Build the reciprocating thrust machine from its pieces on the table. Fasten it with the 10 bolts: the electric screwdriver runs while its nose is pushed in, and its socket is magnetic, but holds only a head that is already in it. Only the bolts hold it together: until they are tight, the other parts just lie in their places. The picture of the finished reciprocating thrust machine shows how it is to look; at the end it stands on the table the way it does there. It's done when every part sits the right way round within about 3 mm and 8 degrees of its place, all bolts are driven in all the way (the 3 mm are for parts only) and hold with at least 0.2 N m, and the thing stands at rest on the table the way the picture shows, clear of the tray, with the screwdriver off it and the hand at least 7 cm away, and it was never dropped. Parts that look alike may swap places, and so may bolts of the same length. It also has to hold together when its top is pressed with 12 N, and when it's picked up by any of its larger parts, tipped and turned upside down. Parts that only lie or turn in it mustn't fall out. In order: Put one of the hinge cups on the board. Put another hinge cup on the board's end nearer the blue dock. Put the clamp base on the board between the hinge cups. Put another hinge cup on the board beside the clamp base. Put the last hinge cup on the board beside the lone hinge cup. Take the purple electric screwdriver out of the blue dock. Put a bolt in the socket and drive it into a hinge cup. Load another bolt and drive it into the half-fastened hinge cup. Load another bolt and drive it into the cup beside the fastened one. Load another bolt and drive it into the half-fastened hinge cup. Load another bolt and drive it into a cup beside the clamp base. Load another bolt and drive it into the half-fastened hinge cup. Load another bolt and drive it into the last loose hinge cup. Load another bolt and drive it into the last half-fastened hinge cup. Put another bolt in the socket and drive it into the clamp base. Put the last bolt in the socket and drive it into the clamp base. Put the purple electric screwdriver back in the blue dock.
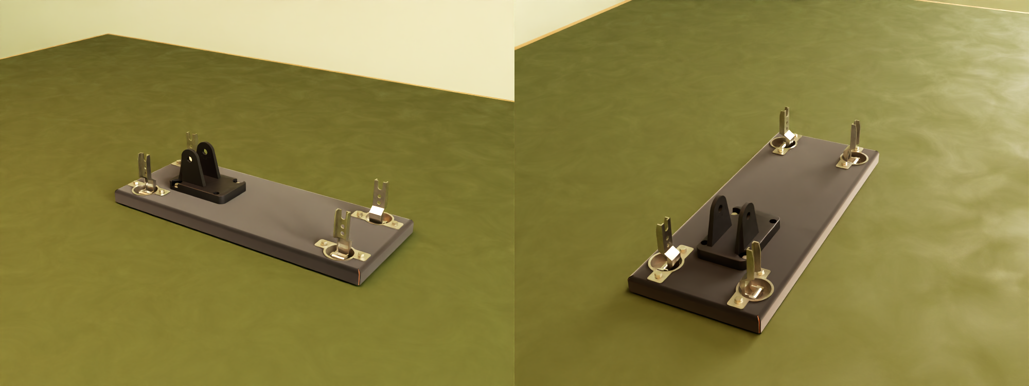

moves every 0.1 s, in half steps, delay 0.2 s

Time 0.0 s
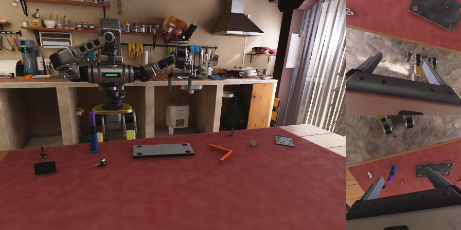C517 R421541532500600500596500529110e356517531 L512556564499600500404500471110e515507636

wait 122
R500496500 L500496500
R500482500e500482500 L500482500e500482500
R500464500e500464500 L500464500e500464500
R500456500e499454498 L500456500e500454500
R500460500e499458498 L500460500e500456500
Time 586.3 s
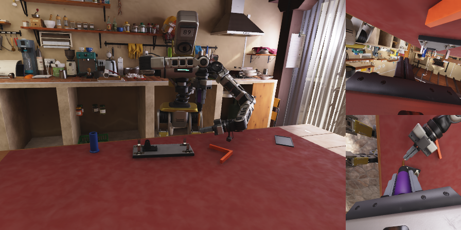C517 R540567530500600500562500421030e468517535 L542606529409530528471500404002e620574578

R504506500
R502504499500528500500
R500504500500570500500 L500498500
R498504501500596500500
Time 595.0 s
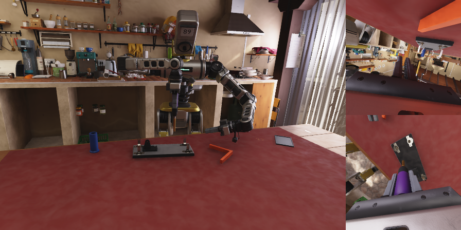C517 R502569511500600500497500400030e436519539 L549606527409531528471500404008e621572578

R413502458498448501500
R413506458500448500500
R418514460500452500500
R432526468501460502500
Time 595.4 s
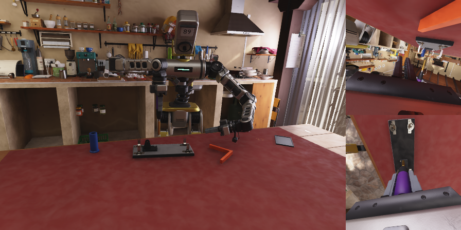C517 R483571502500600500535499406030e424520544 L549606527409530528471500404008e621572578

R456538480501474502500
R483544491498488501500
R499544498
R500536500
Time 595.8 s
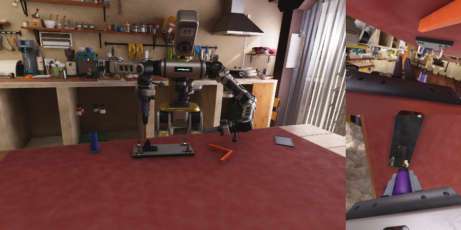C517 R468577495500600500560500420030e419524547 L549606527409531528471500404008e621572578

R499524498
R499510498
hold
hold
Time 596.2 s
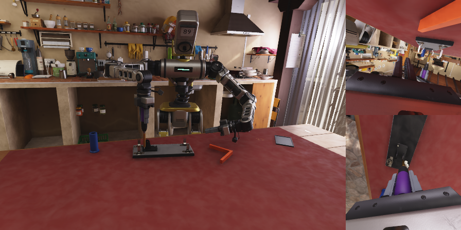C517 R468585494500600499561500421030e419527547 L549606527409531528471500404008e621572578

hold
hold
hold
hold
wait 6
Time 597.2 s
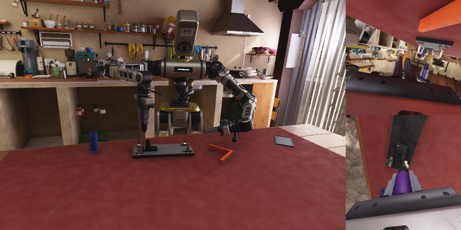C517 R468585494500600499561500421030e419528547 L549606527409531528471500404008e621572578

hold
hold
hold
hold
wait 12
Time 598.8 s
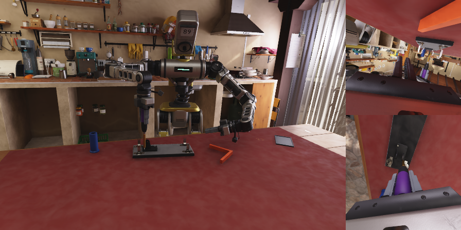C517 R468585494500600499561500421030e419528547 L549606527409531528471500404008e621572578

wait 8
R501498502
R500498504
R500500504
R499504503
R498508501
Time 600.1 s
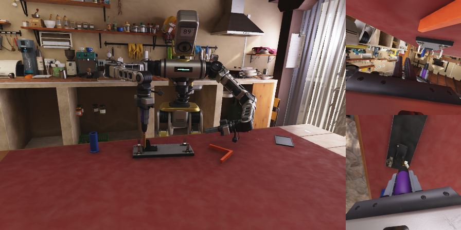C517 R468585495500600499561500421030e418528547 L549606527409531528471500404008e621572578

R498508501
R500506500
R502504499
R502504499502500499500
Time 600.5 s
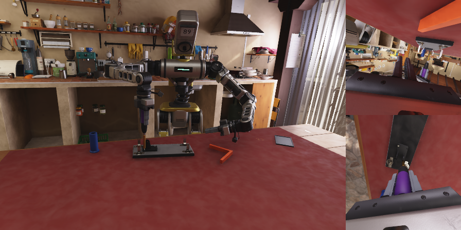C517 R468587495500600499561499421030e418528547 L549606527409531528471500404008e621572578

R502504499
hold
hold
hold
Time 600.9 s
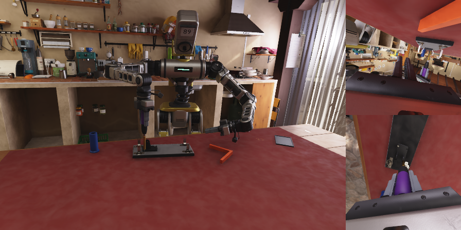C517 R468588495500600500561500421030e418529547 L549606527409531528471500404008e621572578

hold
hold
hold
hold
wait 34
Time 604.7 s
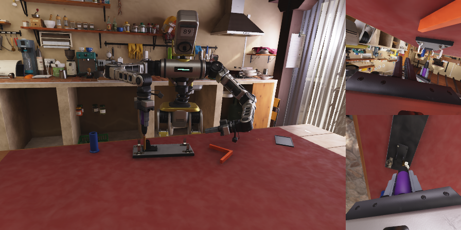C517 R468588495500600500561500421030e419529547 L549606527409531528471500404008e621572578

hold
R500500500 L495500499498498497500
R500502500 L479498496493494492500
R500506500 L459498494487492482500e512490497
R500506500 L440500489481488472500
R500506500e500498500 L426498485477484465500
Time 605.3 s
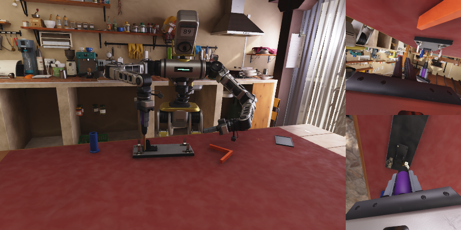C517 R468589495500600500561500421030e419530547 L544606526411538523474497404008e622571578

R500510500 L419494485473482462500
R501514502 L414492483471482459500
R501516502 L414494483472482456500
R500514500 L414492483472482456500
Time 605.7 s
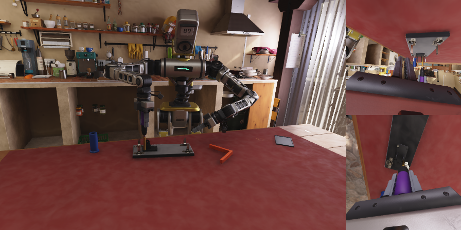C517 R468589495500600500561500421030e419529547 L530605524421562506482487403008e622567574

L417494486473482458500
R501512502 L424500484475482461500
L438516481480486470500
L451532480488490479500
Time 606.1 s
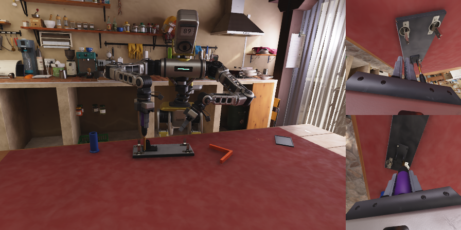C517 R468590495500600500561500421030e419529547 L511604521446582483487472405008e610563560

R500512500 L466546481493494488500
L477552484
R500514500 L483550487e478520499
Re498504501 L484542488
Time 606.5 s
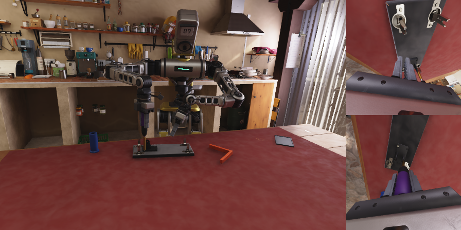C517 R468590495500600500561500421030e419530547 L501612517459587473488465407008e593565553

L488530491
R501514502 L492520493
L494518494
L494514494
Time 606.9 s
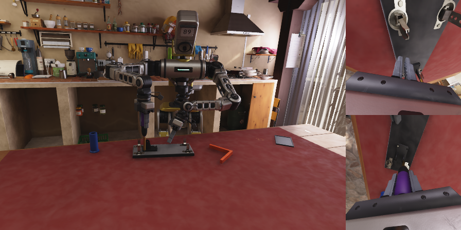C517 R468590495500600500561500421030e419529547 L498620515459587473488465407008e589568553

R500514500
hold
hold
R500514500
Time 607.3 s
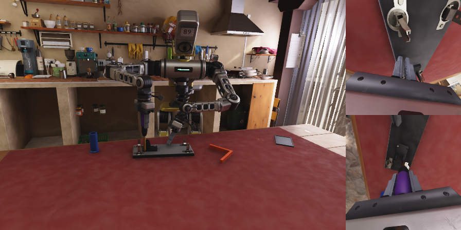C517 R468591495500600500561500421030e419530547 L497622514459587472488465407008e588569553

hold
hold
R501514502
hold
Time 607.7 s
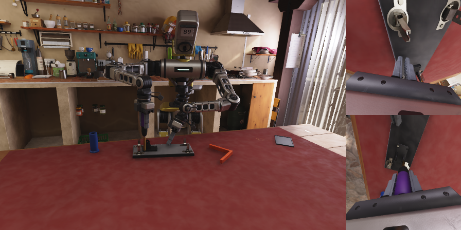C517 R468591495500600500561500421030e419530547 L497622514459587473488465407008e588569553

R500514500
hold
hold
hold
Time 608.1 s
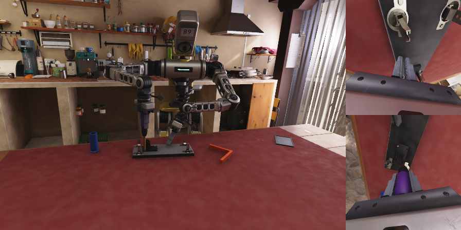C517 R468591495500600500561500421030e419530547 L497622514459587473488465407008e588569553

hold
hold
hold
hold
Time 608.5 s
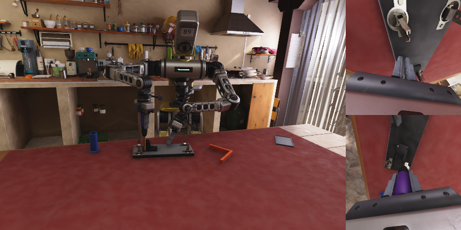C517 R468591495500600500561500421030e419530547 L497622514459587473488465407008e588569553

hold
hold
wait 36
R501502502
R503484501
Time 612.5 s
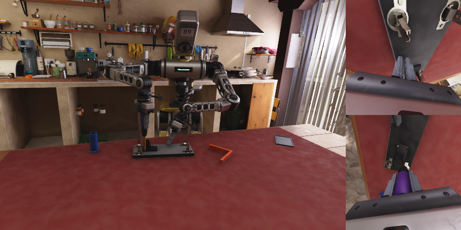C517 R468591495500600500561500421030e419530547 L497622514459587473488465407008e588569553

R500464500
R497442499
R496438500
R496448500
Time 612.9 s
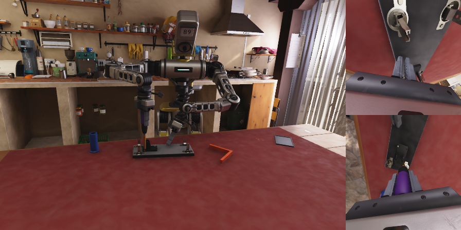C517 R468586495500600500561500421030e419528547 L497622514459587473488465407008e588569553

R480454502500506500500 L502494499
R455456503500516500500 L506476503
R430462506500526500500 L514450508
R410472509500534500500 L521428516500500500540
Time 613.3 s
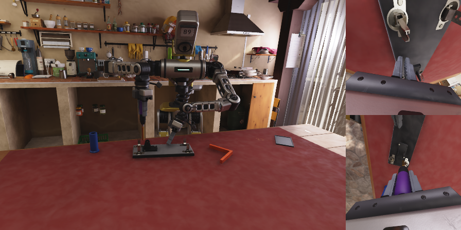C517 R465574495501600500559499419030e417524548 L498621514459587473488465407008e588569553

R400480507500536500500 L528416516502500499540e534464487
R397482507500538500500 L537414516501500497532
R400482507500538500500 L555428512503500494500
R402482511501538502500e468492540 L580454506507502489500
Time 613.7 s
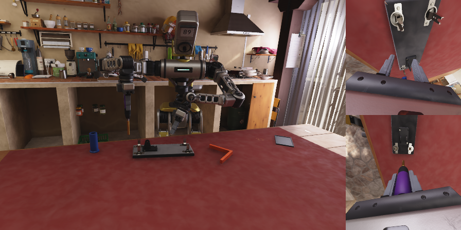C517 R445569496501600500537499407030e408522556 L503605517459587473488465407049e594564552

R404484510501534502500 L595474500510504485500
R405488507500528500500 L601484499510502485500
R409496507500518500500 L603490498512502484500
R416500507500508500500 L602490496510502482500
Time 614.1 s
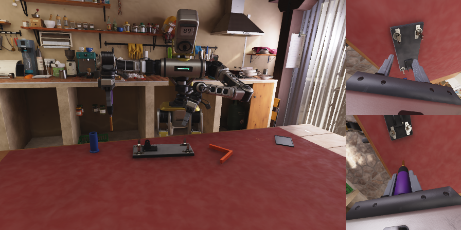C517 R424565498501600500510500401030e401521565 L520595518466591478484471406050e605556553

R426508508500504500500 L603492498510504482500e553470523
R437518507e491506517 L604490499509504483500
R458532504 L606488498512502484500
R484544500 L608488499512502484500
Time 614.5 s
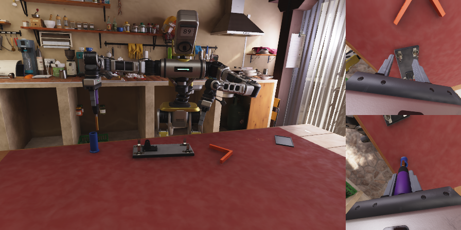C517 R404567500501600500503500400030e397523571 L546593518479597486479481404050e620548560

R497556499 L608488499510502482500
R502556499 L606488498510502482500
R502554499 L598488498510502485500
R502554499 L591490498510502485500e524476525
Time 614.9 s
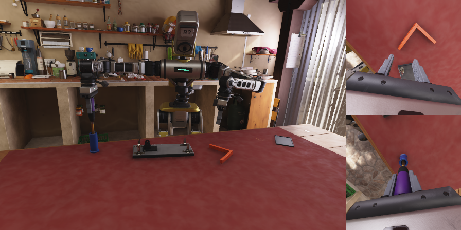C517 R402577500501600500503500400030e396525572 L566590518489599493476491403050e627545565

R503550501 L575492498507502489500
R501542502 L553496499505502493500
R499528503 L532500500503500494500
R500510500
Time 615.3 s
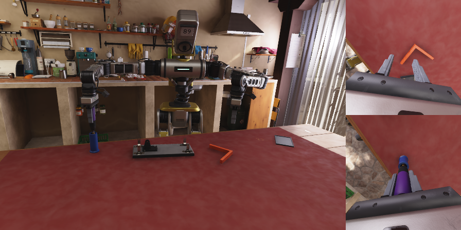C517 R402589500501600500503500400030e396528572 L584588517498600499474499404050e633540571

R500500500 L503500501
L501500502500500500500
hold
R500498500
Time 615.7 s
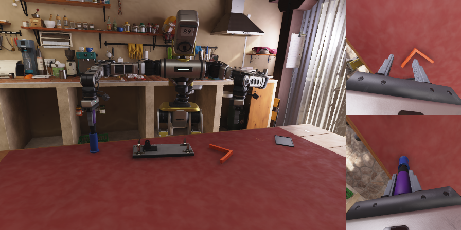C517 R402591500501600500503500400030e396529572 L587588517500600500474500404050e633540572

R500498500499500503500
R500502500
R500506500500500500500
R500510500
R500512500
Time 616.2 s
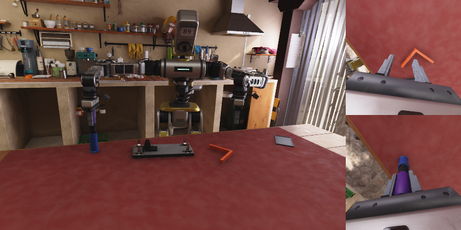C517 R402591500500600499503499400030e396529572 L587588517500600500474500404050e633540572

R501510502
hold
hold
hold
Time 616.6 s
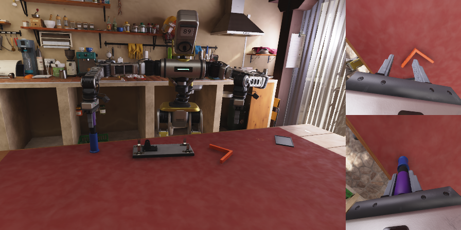C517 R402594500500600499503499400030e396530572 L587588517500600500474500404050e633540572

hold
hold
hold
R502502503502500499525
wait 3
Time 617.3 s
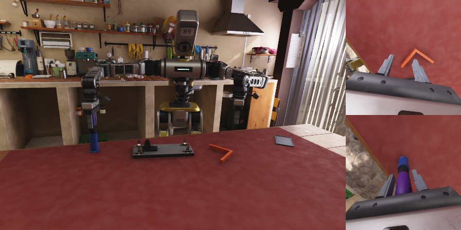C517 R402594500500600499503499400055e396530572 L587588517500600500474500404050e633540572

hold
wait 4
R499490498
R499474498
R500454500
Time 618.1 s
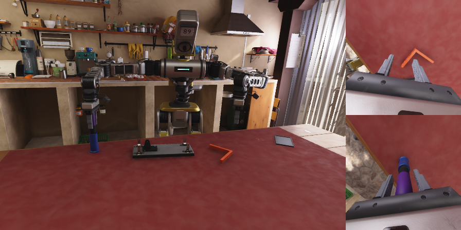C517 R402593500500600499503499400055e397529572 L587588517500600500474500404050e633540572

R501434502
R501426502
R500426500
R500438500
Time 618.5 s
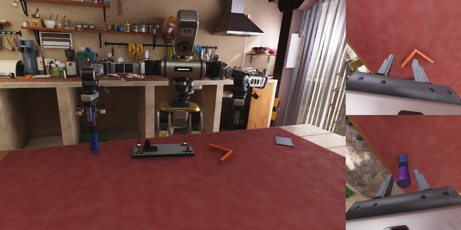C517 R402582500500600499503499400055e396527572 L587588517500600500474500404050e633540572

R500454500
R500476500
R500492500
hold
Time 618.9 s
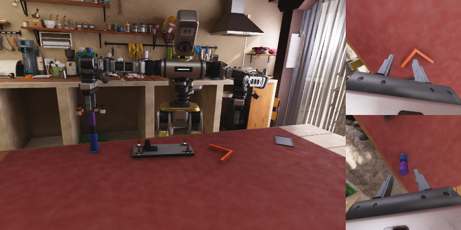C517 R402570501500600499503499400055e396524572 L587588517500600500474500404050e633540572

hold
hold
hold
hold
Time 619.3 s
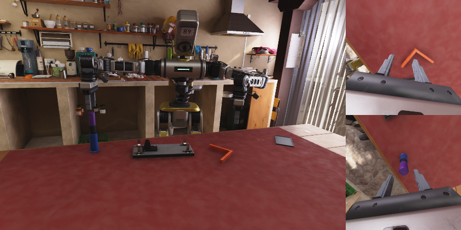C517 R402570500500600499504499400055e396524572 L587588517500600500474500404050e633540572

hold
hold
hold
hold
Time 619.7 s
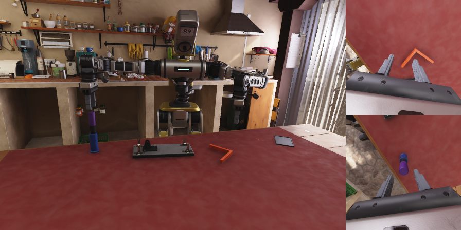C517 R402570500500600499503499400055e396524572 L587588517500600500474500404050e633540572

done
